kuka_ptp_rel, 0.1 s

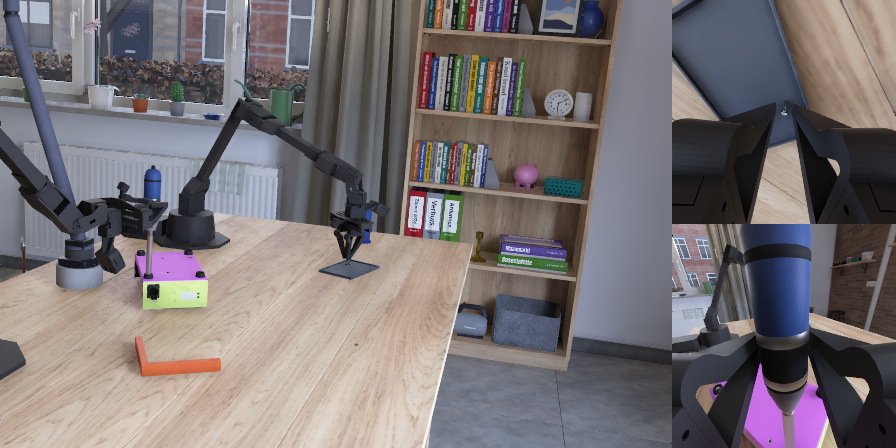R joints 68 -6 145 1 -51 -1, 221 -74 976, 38 92 4, 92 -38 1, 34. L joints 6 28 87 0 65 -129, 524 422 791, 0 0 -100, -71 70 0, 15. Camera 897 -1465 1298, -21 95 -22, 97 23 7

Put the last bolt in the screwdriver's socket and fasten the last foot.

R: GRIP(29.5)
L: PTP_REL {A1 0.00, A2 0.09, A3 0.01, A4 0.00, A5 -0.01, A6 0.04}
L: GRIP(11.4)
